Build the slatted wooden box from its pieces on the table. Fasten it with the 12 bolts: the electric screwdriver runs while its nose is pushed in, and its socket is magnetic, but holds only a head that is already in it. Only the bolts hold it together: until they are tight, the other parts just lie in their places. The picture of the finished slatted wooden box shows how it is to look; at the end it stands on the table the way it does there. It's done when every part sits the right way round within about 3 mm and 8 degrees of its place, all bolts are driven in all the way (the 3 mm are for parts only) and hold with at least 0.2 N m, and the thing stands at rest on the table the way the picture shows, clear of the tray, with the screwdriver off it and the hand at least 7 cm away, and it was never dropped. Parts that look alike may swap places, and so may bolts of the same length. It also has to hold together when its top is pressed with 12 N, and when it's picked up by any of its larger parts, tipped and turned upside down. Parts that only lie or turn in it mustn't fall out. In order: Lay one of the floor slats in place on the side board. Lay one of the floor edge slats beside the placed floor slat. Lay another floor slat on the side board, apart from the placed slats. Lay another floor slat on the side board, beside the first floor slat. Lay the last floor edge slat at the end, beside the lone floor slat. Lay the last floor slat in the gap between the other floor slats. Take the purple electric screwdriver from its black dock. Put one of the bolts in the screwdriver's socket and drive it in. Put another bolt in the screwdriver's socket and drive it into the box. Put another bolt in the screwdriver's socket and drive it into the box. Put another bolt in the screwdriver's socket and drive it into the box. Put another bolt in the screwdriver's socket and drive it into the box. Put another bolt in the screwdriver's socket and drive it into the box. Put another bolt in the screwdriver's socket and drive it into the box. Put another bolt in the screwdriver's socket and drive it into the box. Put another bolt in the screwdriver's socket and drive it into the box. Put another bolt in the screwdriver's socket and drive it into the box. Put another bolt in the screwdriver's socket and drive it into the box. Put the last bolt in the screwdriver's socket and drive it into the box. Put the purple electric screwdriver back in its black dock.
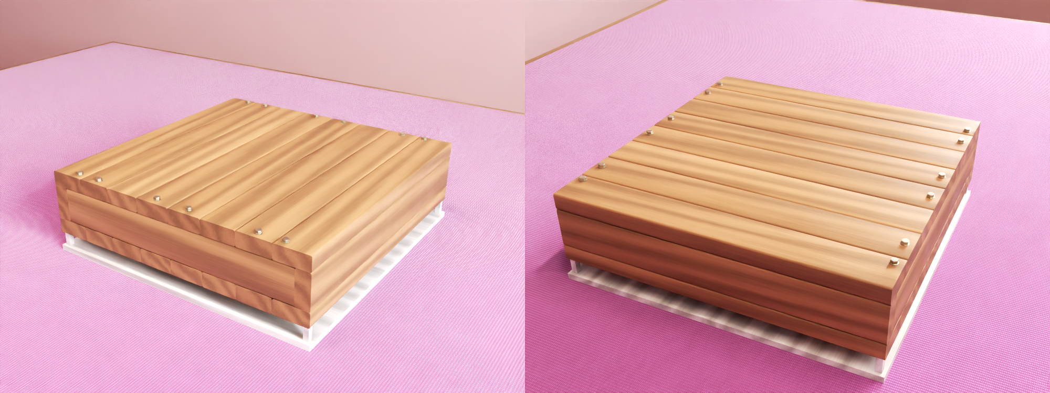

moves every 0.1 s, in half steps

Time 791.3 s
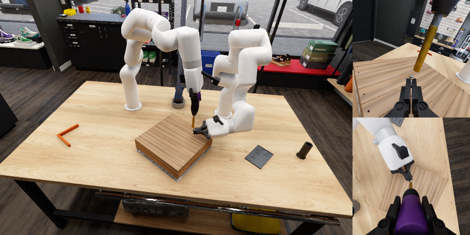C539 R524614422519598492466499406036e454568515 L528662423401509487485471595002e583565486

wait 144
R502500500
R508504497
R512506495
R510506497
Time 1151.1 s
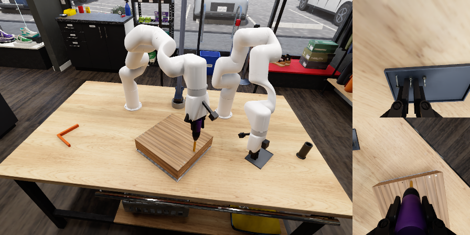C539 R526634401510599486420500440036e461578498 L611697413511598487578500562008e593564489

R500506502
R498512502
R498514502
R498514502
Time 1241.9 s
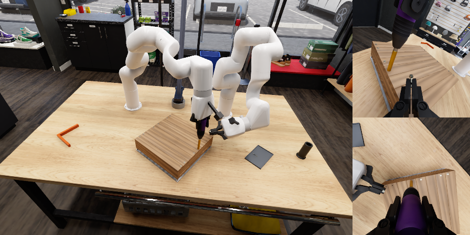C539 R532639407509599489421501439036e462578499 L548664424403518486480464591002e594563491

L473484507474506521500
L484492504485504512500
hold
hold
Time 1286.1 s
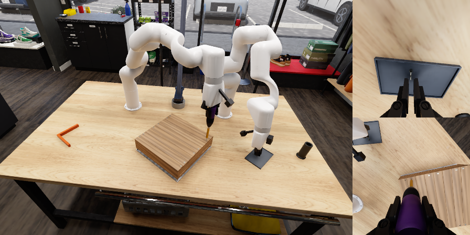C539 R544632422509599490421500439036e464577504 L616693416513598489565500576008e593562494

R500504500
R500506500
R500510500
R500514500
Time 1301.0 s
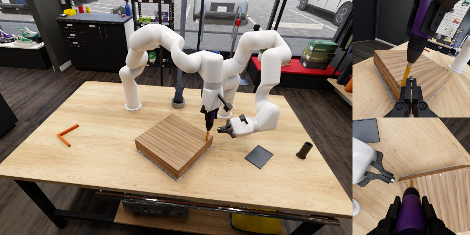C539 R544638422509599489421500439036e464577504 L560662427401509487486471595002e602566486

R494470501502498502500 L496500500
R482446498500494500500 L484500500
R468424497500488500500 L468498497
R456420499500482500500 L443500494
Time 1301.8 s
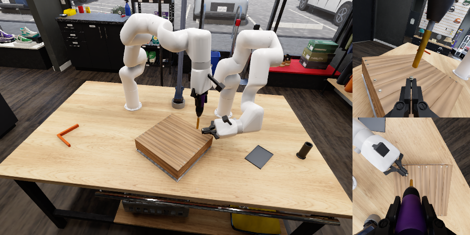C539 R529615422511599491435500424036e454570506 L537662424401508488486471595002e596565486

R466488502500494500500 L429498493
R480498500 L451498497
R492502501 L474500499
R498500500 L492500499
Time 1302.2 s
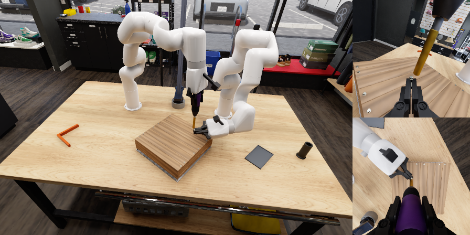C539 R525615422511599492436500423036e450568508 L528662423401509487485471595002e593565486

hold
R500498500
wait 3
R500498500500500498500
hold
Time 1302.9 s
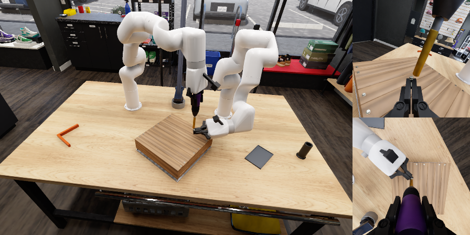C539 R525615422511599491436501423036e450568508 L528662423401509487485471595002e592565486

hold
hold
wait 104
R502502498500498500500
R503504494
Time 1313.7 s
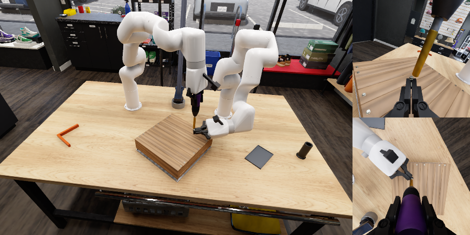C539 R525616422512599491437501423036e450568508 L528662423401509487485471595002e592565486

R504506496
R502502498500498500500
R500500500 L500498500
R498502498
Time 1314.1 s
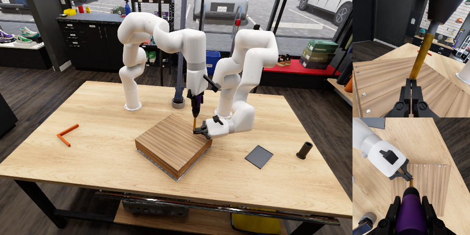C539 R526617422512599492438501422036e451568508 L528662423401509487485471595002e592565486

R498502496
R499502494
hold
R502502496 L500500500498500500500
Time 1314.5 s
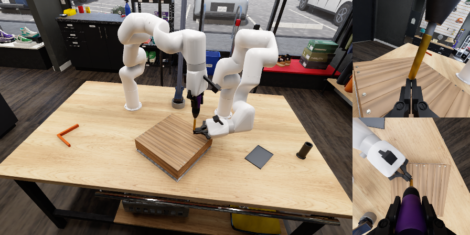C539 R526617421511599492437501422036e451569507 L528661423401509487485471595002e592565486

L500500498484500498500
R500502498 L502500496469502493500
L500498496459502492500
R498500498 L500498496461500492500
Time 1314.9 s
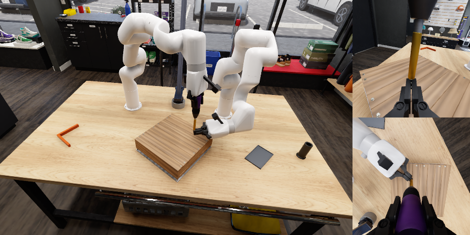C539 R526617421512599492438501422036e451569507 L528662422402510486485490598002e592565487

L498500500476500497500
L500498500492500499500
hold
L500498500
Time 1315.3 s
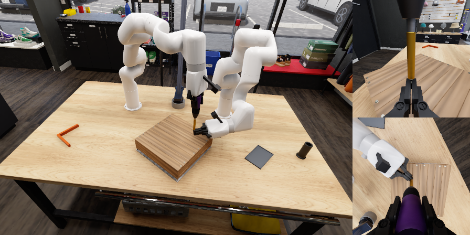C539 R525617421512599493438502422036e451569507 L528662422402511485485500599002e592564488

hold
hold
R500500500
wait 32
R500498500
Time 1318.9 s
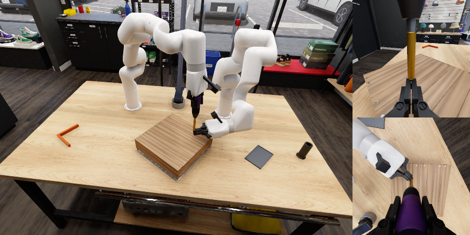C539 R525617421512599492437501422036e451569507 L528662422402511485485500599002e592564487

R500498502498506500500
R500498500498522500500
R500498500498534500500
R498498498500540500500
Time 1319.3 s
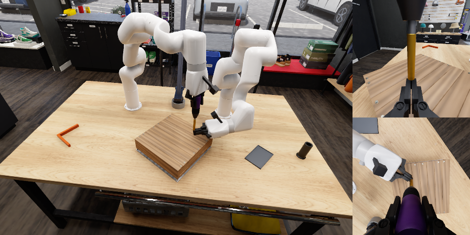C539 R525617421510599490425501434036e451569508 L528662422402511485485500599002e592564487

R498496500500540500500
R500496498500540502500
R500496498500534502500
hold
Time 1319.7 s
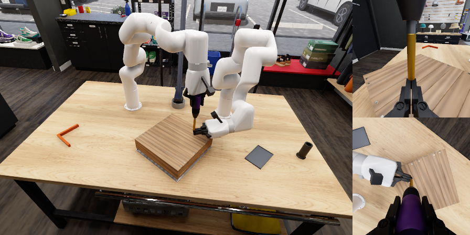C539 R525617421507599489411501455036e452569508 L528662422402511485485500599002e592564487

R498496500498506500500
hold
hold
hold
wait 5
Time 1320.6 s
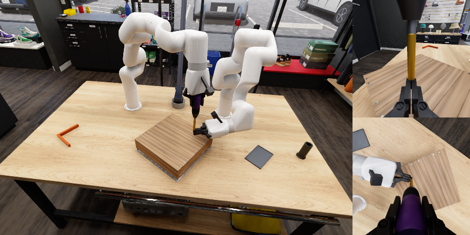C539 R525617421507599488410501456036e452569508 L528662422402511485485500599002e592564487

hold
hold
hold
hold
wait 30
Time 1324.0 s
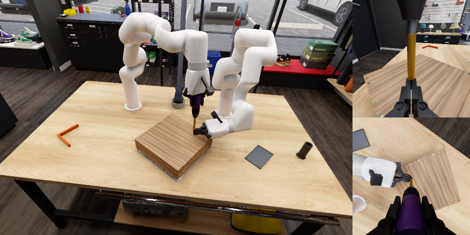C539 R525617421507599488410501456036e452569508 L528662422402511485485500599002e592564487

hold
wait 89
L500502502500500500514
L500502502500500500510
hold
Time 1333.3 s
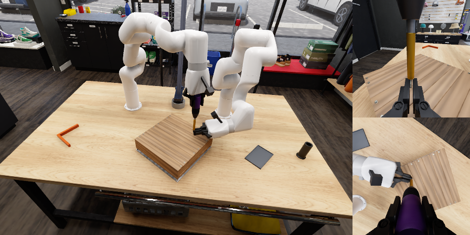C539 R525617420507599488410501456036e452569508 L528662422402511485485500599011e592564487

L500500500
hold
hold
hold
L506500499
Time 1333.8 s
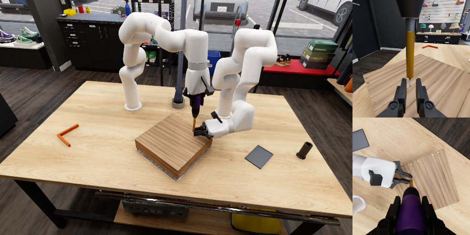C539 R525617421507599488410501456036e452569508 L528662422402511485485500599016e592564487

L514500503500500500524
L530498503504500496500
R502498500 L543494506509498491500
R512504503500496500500 L567488505518494482500
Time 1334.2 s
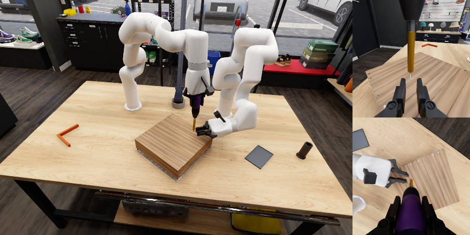C539 R525617421507599488410501456036e452569508 L534661422402514484484498599024e592563491

R525510507500494500500 L579484510529492473500
R548518517502488500500 L593476502540488462500
R565520521500484500500e538520496 L601474504550484457500
R577526526500482500500 L609470503553478452500
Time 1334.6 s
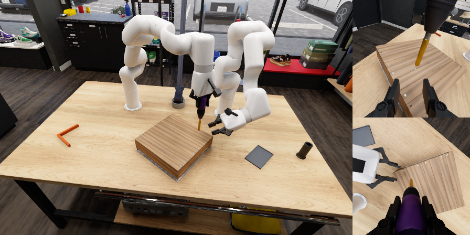C539 R534620423508599489414501449036e457571507 L552657424410541484473477594040e587560510

R577530524500482500500 L613470506555472450500
R562528516500484500500 L609470509551468448500
R545524509500488500500 L608474511547466449500e458510545
R523518504 L606474511543462449500
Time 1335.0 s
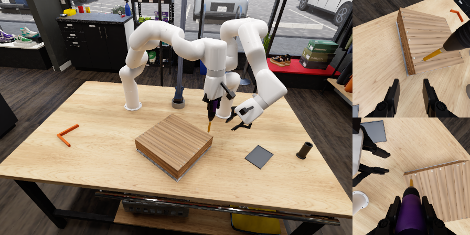C539 R547627427508599490420501440036e464577505 L575651426434574487442461572040e579561524

R510512501 L608472509539458448500
L609466509535454446500
R500500502 L608464513531452447500
L602468511527454449500
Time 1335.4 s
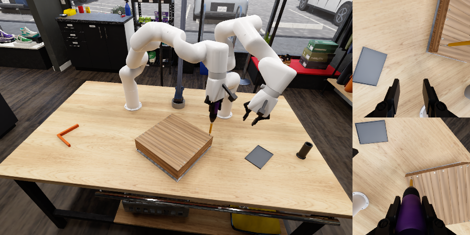C539 R548629427508599490420501439036e465577505 L597645428468594492412473539040e572563528

R500498500 L593472508521458452500
L571480505516466460500e476504484
L551482503511476471500
L528490501506486483500
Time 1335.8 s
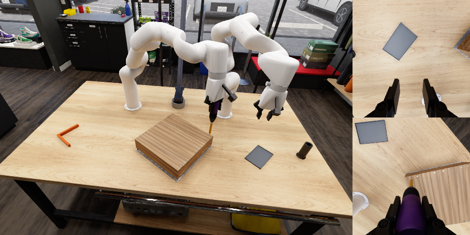C539 R548629427508599490420501439036e465577505 L613640430496600499401496513040e568564525

L514496501503494492500
L502500500
hold
hold
